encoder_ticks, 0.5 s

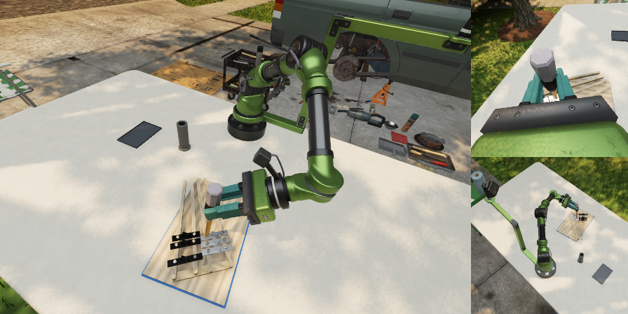R joints -51 49 -23 73 -76 92 -94, 511 145 182, 42 -80 -42, -88 -47 3, 29. Camera 721 275 562, -66 -29 -69, -47 88 8
1472,2607,1791,2879,1182,3095,984,29

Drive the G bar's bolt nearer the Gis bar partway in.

1473,2617,1794,2881,1183,3089,998,0
